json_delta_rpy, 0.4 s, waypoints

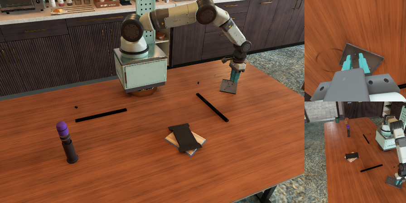R 168 554 800, 0 0 -100, 99 -14 0, 24. Camera 1099 -329 1505, -76 28 -59, 35 94 -1

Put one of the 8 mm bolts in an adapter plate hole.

{"arm": {"position": {"x": 0.4, "y": 0.9, "z": -5.3}, "rotation": {"roll": 0.0, "pitch": 0.0, "yaw": 0.5}, "grip": 0.11}}
